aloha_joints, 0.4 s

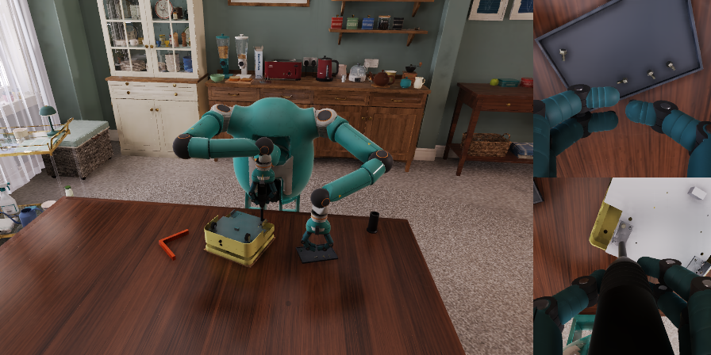R joints 90 36 -71 117 -91 93 3, 330 -16 188, -1 -2 -100, 9 -100 2, 21, tips 0 -19 146, 12 21 146, -12 17 147. L joints 69 56 -73 100 76 -77 -40, 448 207 47, 0 1 -100, 16 99 1, 5, tips 0 12 129, 12 -10 131, -12 -10 131. Torso joints 479. Base. Camera 1551 108 922, -89 -8 -46, -9 100 1
[1.211, 0.982, -1.273, 1.746, 1.329, -1.348, -0.701, 0.04, 0.000, 0.012, 0.129, 0.012, -0.010, 0.131, -0.012, -0.010, 0.131, 1.578, 0.635, -1.234, 2.036, -1.597, 1.620, 0.060, 0.17, 0.000, -0.019, 0.146, 0.012, 0.021, 0.146, -0.012, 0.017, 0.147, 0.479, 0.000, 0.000, 0.000]

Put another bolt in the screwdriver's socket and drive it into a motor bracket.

[1.213, 0.982, -1.272, 1.746, 1.329, -1.349, -0.701, 0.04, 0.000, 0.012, 0.130, 0.012, -0.010, 0.131, -0.012, -0.010, 0.131, 1.572, 0.634, -1.240, 2.036, -1.603, 1.617, 0.059, 0.05, 0.000, 0.011, 0.130, 0.012, -0.008, 0.131, -0.012, -0.004, 0.138, 0.479, 0.000, 0.000, 0.000]
